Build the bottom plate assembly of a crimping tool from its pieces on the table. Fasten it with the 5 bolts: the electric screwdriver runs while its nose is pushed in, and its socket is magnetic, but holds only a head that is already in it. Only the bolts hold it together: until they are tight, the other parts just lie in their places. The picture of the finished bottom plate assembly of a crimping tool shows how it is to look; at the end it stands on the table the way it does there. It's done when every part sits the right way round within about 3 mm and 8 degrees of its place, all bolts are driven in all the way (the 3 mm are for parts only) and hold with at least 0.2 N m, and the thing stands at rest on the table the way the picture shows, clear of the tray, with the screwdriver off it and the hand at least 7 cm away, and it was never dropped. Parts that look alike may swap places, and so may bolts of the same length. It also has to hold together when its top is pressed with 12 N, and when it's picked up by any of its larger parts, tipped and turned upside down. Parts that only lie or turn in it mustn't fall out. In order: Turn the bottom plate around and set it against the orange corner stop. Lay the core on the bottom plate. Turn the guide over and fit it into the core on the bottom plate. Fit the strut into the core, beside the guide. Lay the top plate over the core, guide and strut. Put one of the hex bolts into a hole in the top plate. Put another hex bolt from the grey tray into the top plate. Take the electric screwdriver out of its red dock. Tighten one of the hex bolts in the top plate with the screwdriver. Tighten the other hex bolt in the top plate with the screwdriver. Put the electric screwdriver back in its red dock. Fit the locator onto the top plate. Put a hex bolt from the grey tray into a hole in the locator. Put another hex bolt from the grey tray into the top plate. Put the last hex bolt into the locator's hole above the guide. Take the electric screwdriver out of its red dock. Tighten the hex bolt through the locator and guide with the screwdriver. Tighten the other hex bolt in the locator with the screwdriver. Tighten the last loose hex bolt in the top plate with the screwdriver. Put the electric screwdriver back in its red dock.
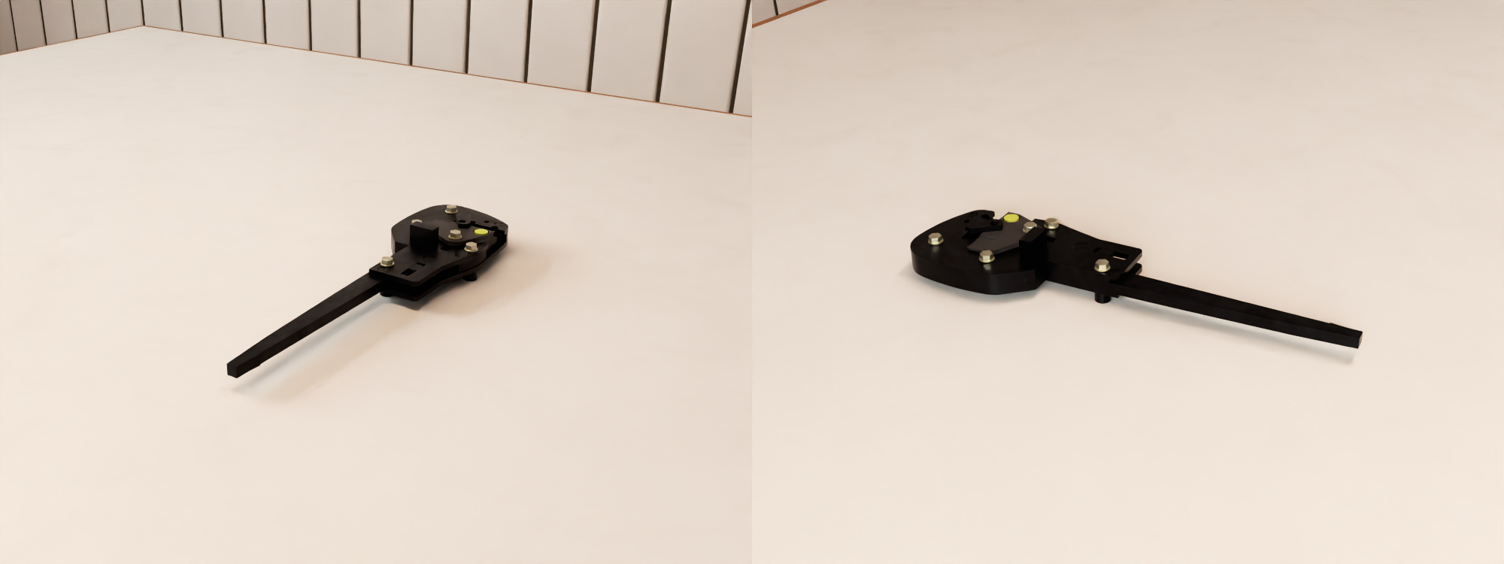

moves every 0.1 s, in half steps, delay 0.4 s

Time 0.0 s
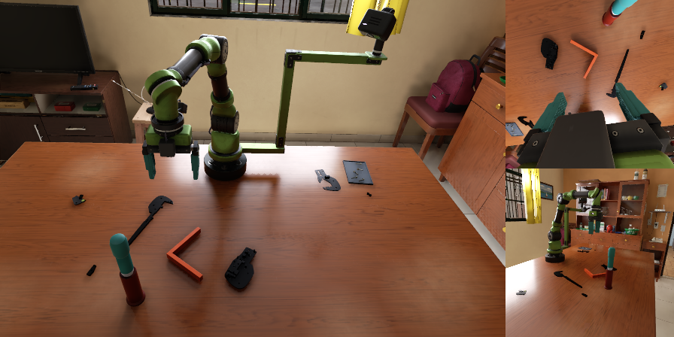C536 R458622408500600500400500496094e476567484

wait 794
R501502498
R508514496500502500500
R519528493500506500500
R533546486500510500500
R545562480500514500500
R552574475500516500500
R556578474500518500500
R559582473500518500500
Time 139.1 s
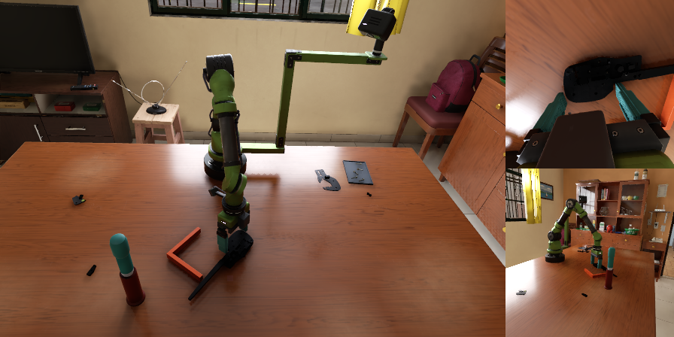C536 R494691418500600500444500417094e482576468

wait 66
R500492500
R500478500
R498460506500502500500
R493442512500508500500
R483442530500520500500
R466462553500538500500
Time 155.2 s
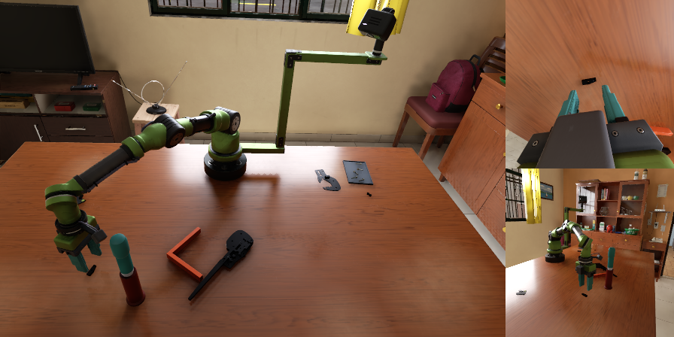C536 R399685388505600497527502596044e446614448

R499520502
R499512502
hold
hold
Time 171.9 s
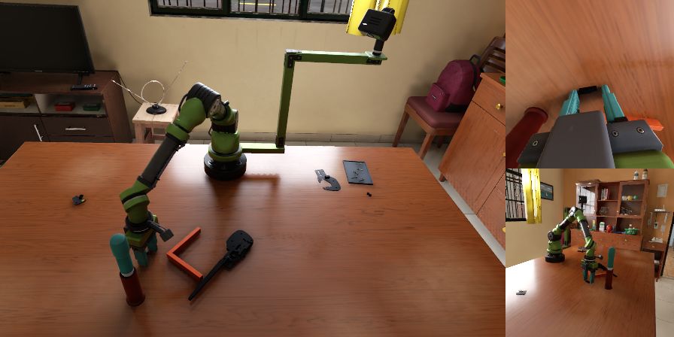C536 R433693402500600500527500596044e472591452

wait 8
R500500500500502500460
R500500500500502500460
R500500500500500500460
R500500500500500500464
hold
hold
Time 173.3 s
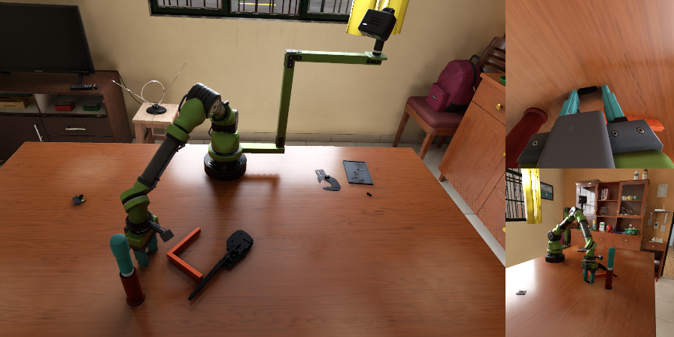C536 R433694401500600500527500596044e472592452

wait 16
R500492500498500496500
R501486498497500487500
R501488498495500475500
R501494498490500463500
R500496500486500452500
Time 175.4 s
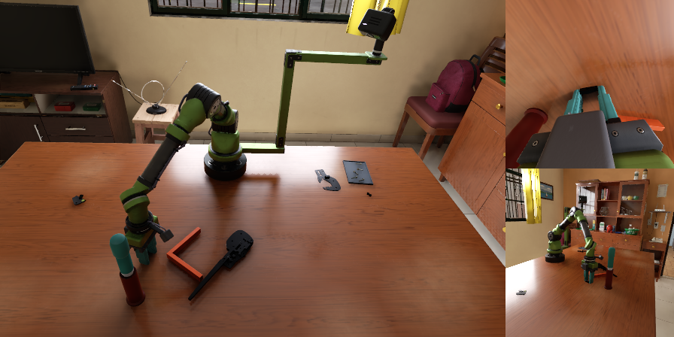C536 R433694402500600500527500596031e471591452

R500494500484500445500
R501494498483500442500
R503494500482500443500
R502494501484500447500
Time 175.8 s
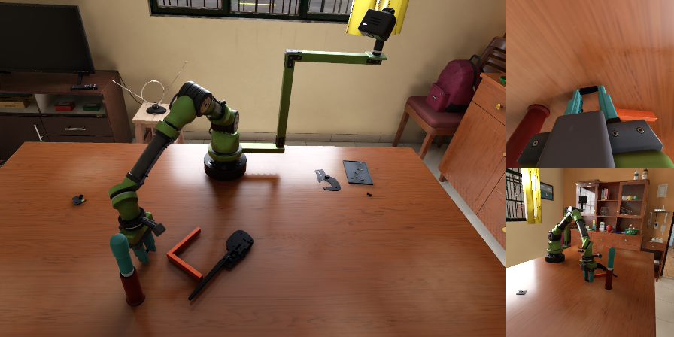C536 R433692401517598496527499596031e464592454

R499492502486500452500
R497494500488500459500
R497498500490500468500
R500506500495500481500
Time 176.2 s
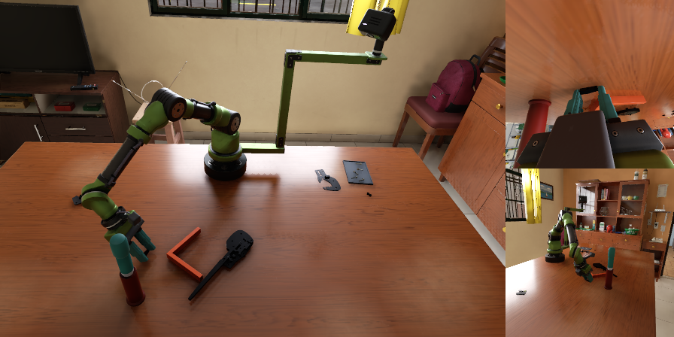C536 R433690401555582485527500596031e445599457

R502512501498500490500
R502510501
hold
hold
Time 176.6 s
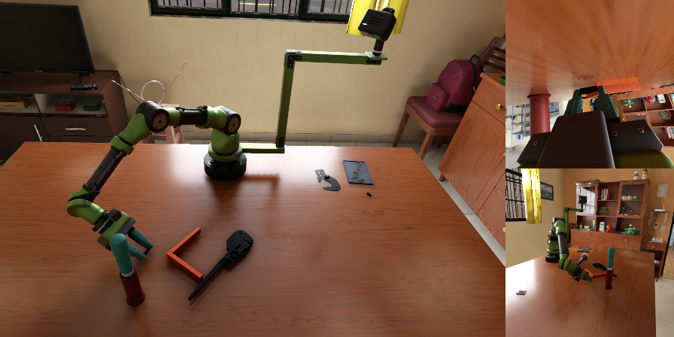C536 R433689401577559478527500596031e433610460

hold
hold
hold
R500502500500500500514
hold
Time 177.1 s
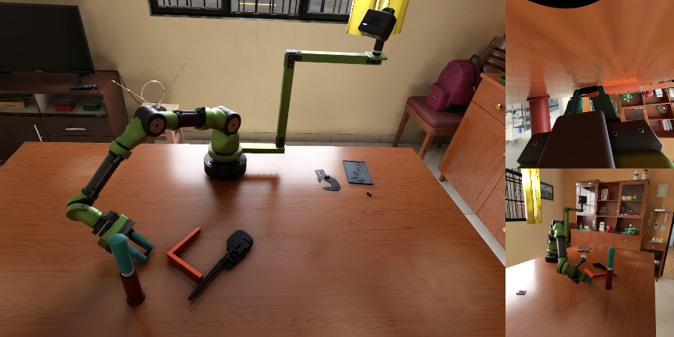C536 R433691402580556478527500596031e431613460

hold
hold
hold
hold
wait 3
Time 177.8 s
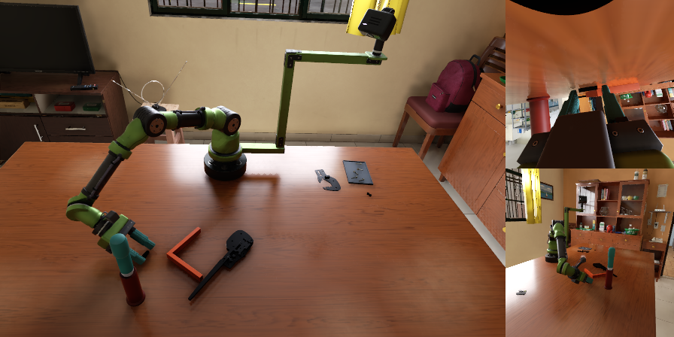C536 R433691402580556478527500596045e431613460

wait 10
R498496499500500503500
R498484499502500507500
R497476500504500514500
R493486502508500528500
R490498502512500539505
R489502504514500548500
R487502503515500551504
R487500503515500554500
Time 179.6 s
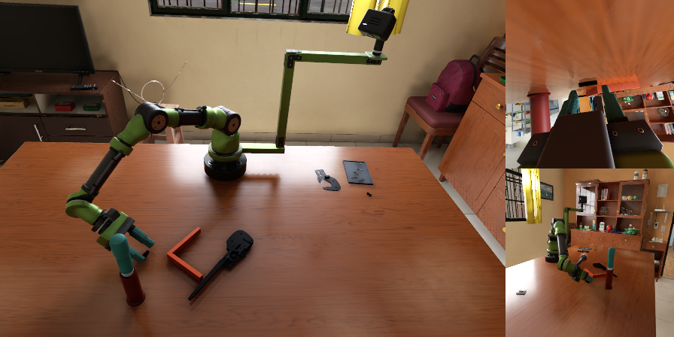C536 R433688401577560478527500596045e433609460

R486500504516500553500
R486498504515500551500
R486496504513500547500
R489496504511500540500
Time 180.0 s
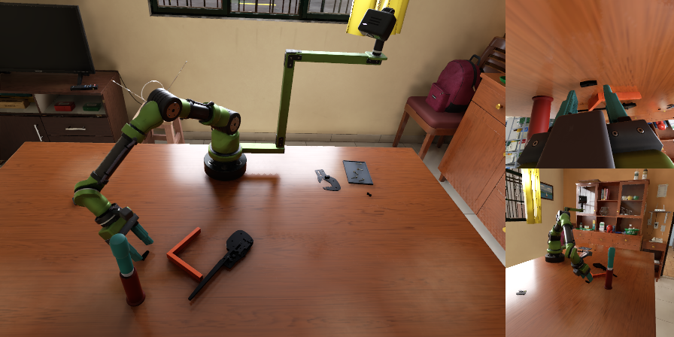C536 R430688402552584485527500596050e445598458

R492496504508500530500
R494498501506500521500
R496498499505500512500
hold
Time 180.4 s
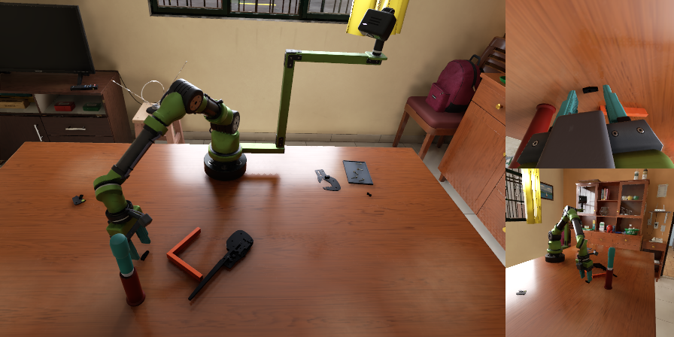C536 R427688403517598495527500596049e461590456

hold
hold
hold
hold
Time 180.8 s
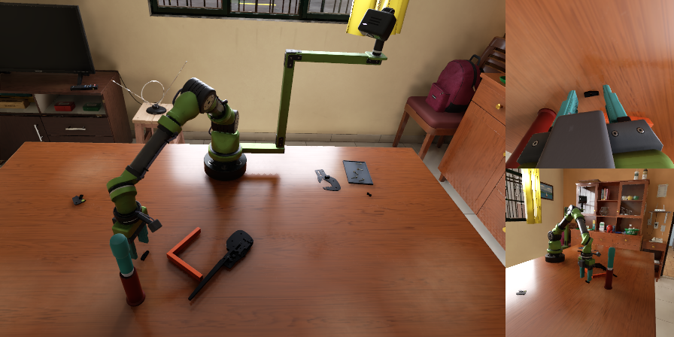C536 R426687403500600500527500596049e468589454

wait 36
R502502501499498502496
R507508501
R511514499500498500493
R511522499
R508526499
R504522498
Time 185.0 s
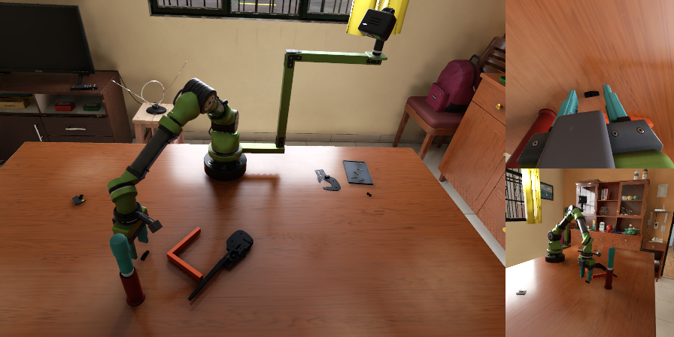C536 R426687403500600500527500596049e468589455

R501514498
hold
hold
hold
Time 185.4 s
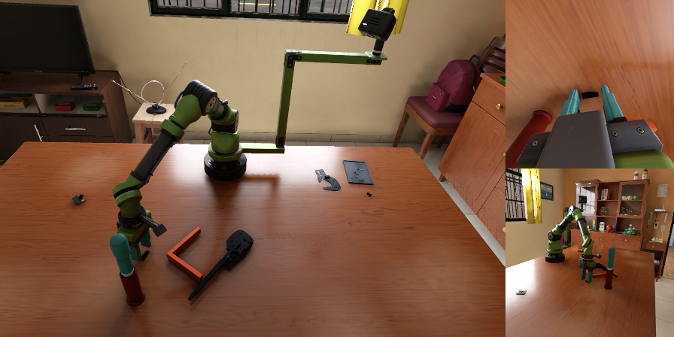C536 R428692403500600500526500597042e469591453

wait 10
R500500500500500500460
R500500500500500500460
R500500500500500500460
R500500500500500500462
hold
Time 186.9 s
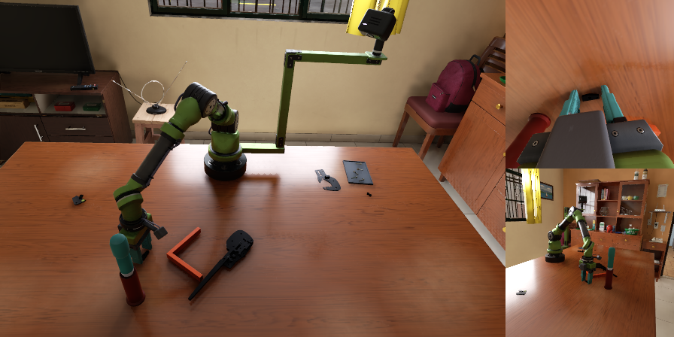C536 R428693403500600500526500597042e469591453

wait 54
R500488500
R500472500
R508456499500490500500
R521448500500478500500
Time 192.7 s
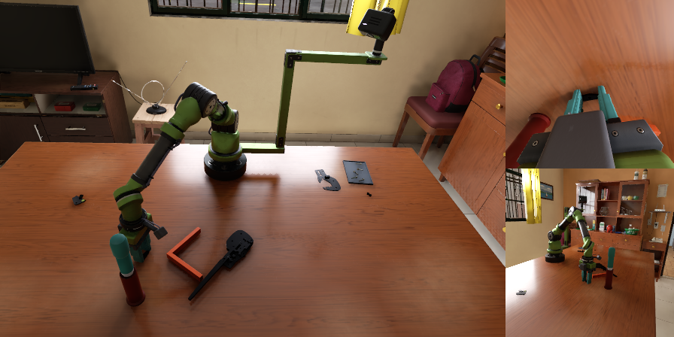C536 R428693403500600500526500597031e469591453

R535460498500462500500
R547482500500450500500
R554494501500440500500
R558498502500436500500
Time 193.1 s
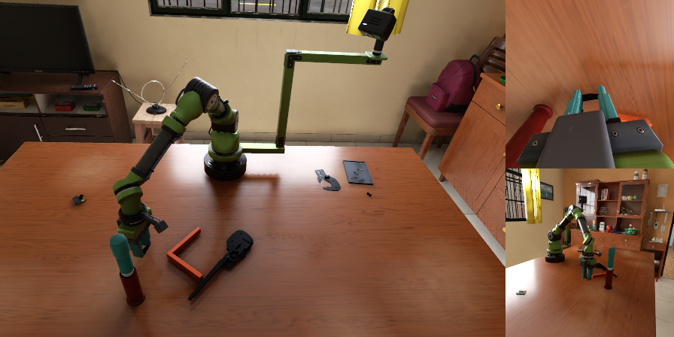C536 R430685403500600500518500598031e471587456

R561498502501436498500
R564500501501438498500
R561500502500436500500
R558498502500436500500
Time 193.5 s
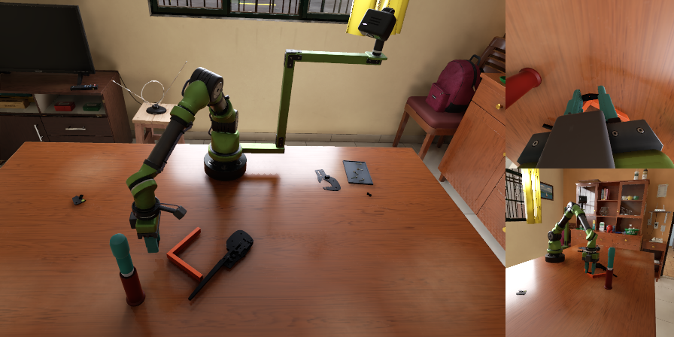C536 R440682403500600499482500598031e473583459

R557498501500436500500
R557498498500436500500
R558496499500436500500
R560496500500438500500
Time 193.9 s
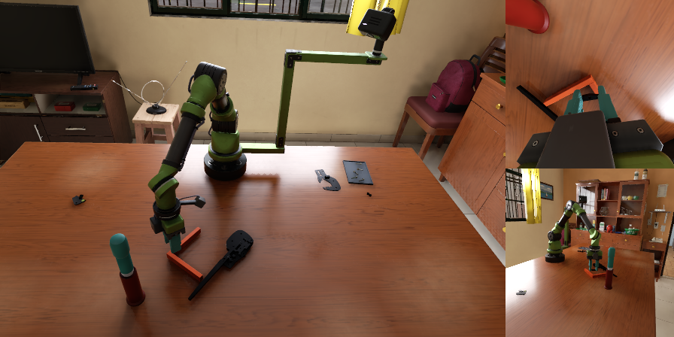C536 R453682403500600500439500579031e476580463

R560496500500438500500
R560496503500436500500
R560498503500436500500
R560500500500436500500
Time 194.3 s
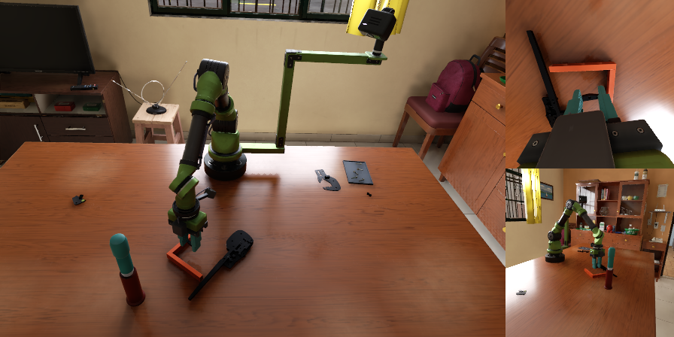C536 R467681403500600500407500536031e478578465

R560498500500436500500
R560496500500436500500
R560494500500436500500
R558494499500436500500
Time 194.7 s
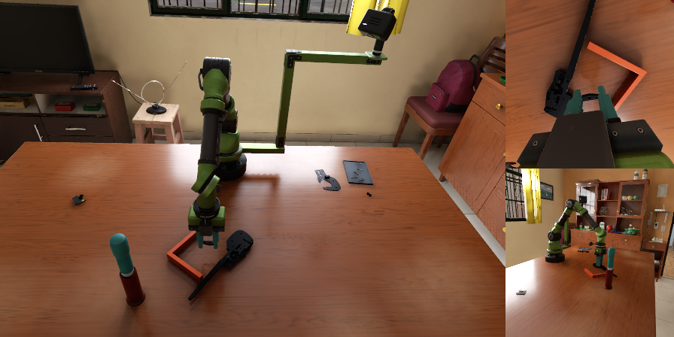C536 R480681403500600500401500488031e480577466

R555496499501440498500
R552500500501444498500
R544512500498454499500
R531524500498466499500
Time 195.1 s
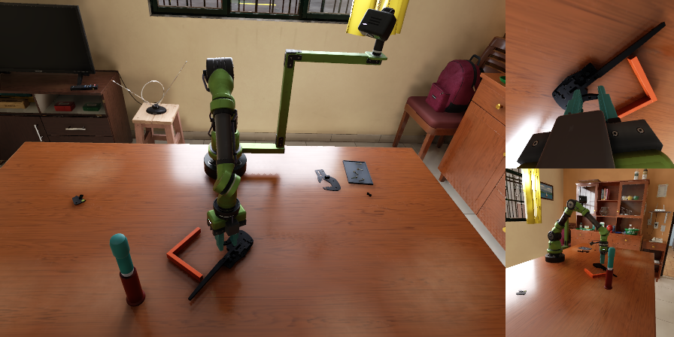C536 R491680403500600500414500449031e482577466

R517528501500480500500
R507524501
R502516501
hold
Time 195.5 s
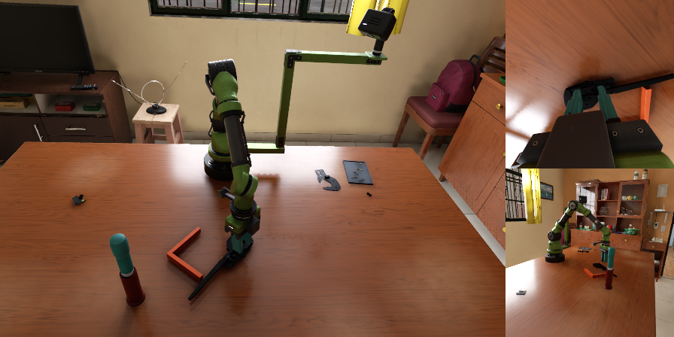C536 R502681403501600500440500420031e483578465

hold
hold
hold
hold
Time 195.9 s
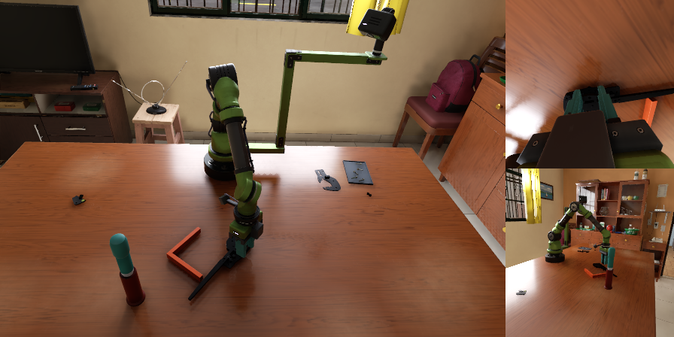C536 R503686404501600500445500417031e484580462

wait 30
R500504500
R500510500500498500500
R500510500
hold
hold
hold
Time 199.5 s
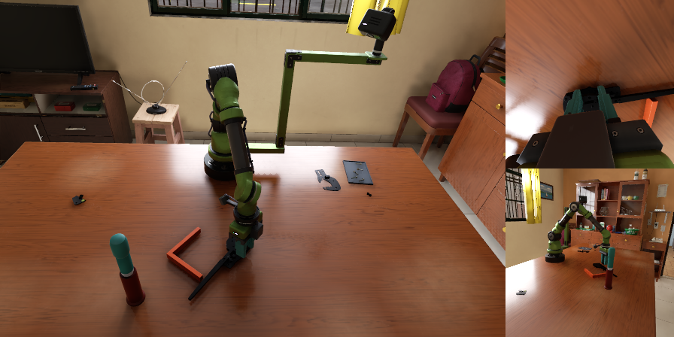C536 R503686404501600500445500417031e484580462

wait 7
R503502500502500501500
hold
hold
hold
hold
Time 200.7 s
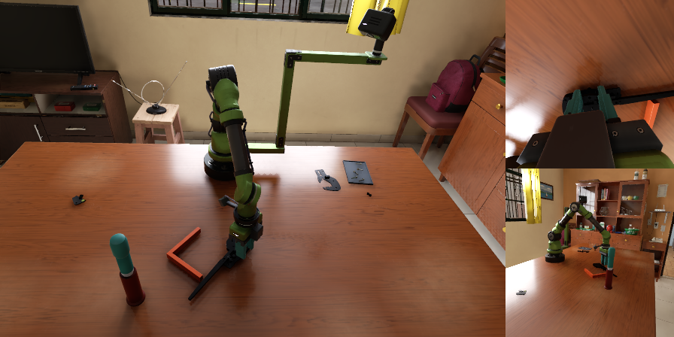C536 R503687404501600500445500416031e484581461

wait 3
R500502500
R500506500
R500506500
R500506500
R500506500
R500508500
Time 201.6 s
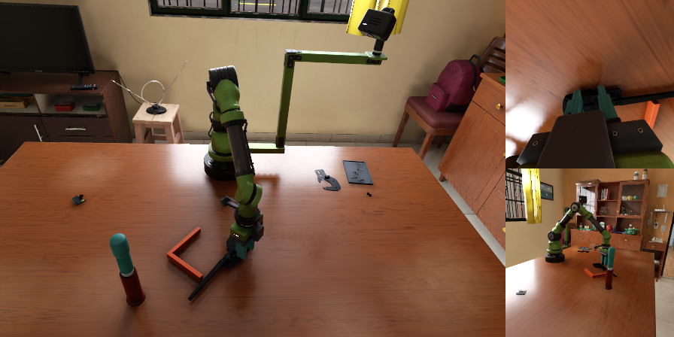C536 R504688404500600501445501416031e484581461

R500508500
R500506500
R501504498
hold
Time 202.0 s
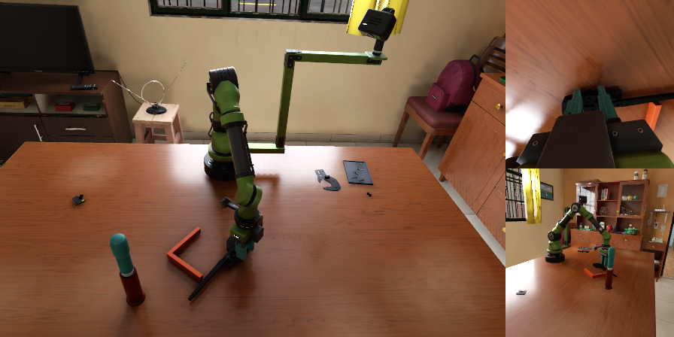C536 R503689404500600501445501416031e485582460

R500500500
hold
hold
hold
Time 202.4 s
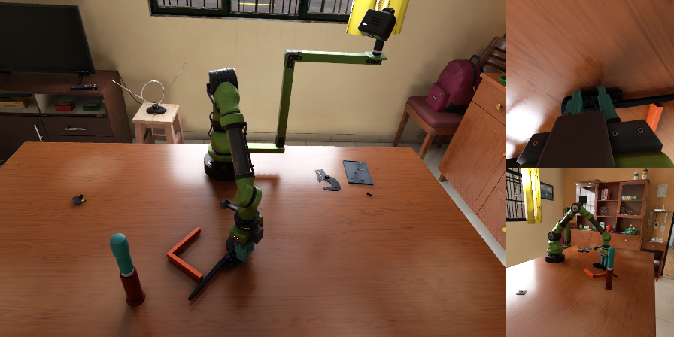C536 R503690404500600501445501416031e485582460

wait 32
R500500500500500500514
R500500500500500500507
hold
hold
hold
hold
hold
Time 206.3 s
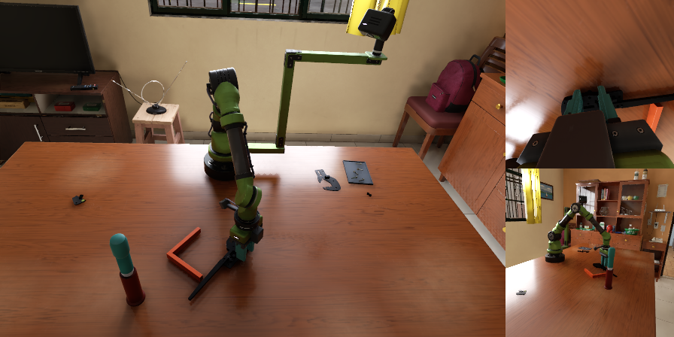C536 R503689404500600501445501416031e484582460

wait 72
R502492501
R504478501
R516472508500496500500
R536472522500490500500
R556480536500484500500
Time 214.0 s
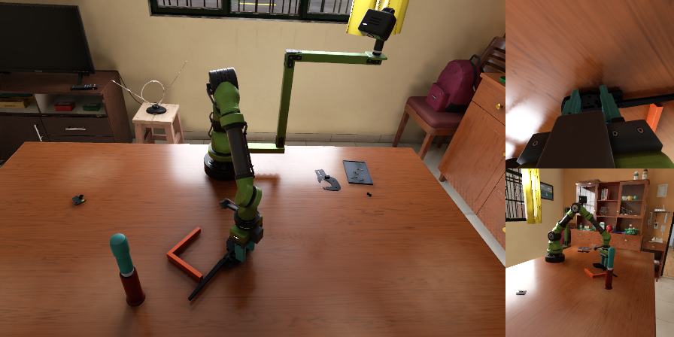C536 R503689404500600501445501416038e484582460

R572490547500478500500
R582498555500476500500
R586502556500476500500
R586502556500474500504
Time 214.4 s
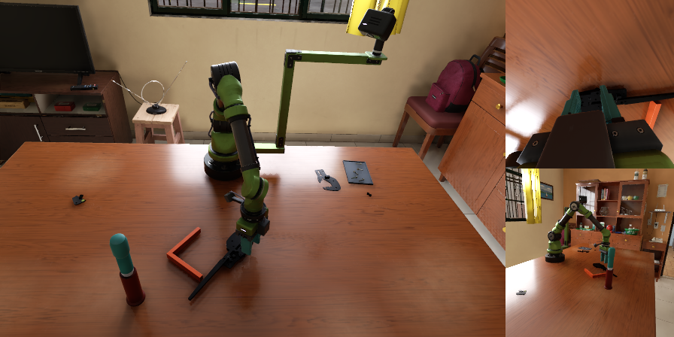C536 R511683408500600500451500413038e487578465

R584502555500474500500
R587500555500474500503
R589502556500476500500
R589502556500476500500
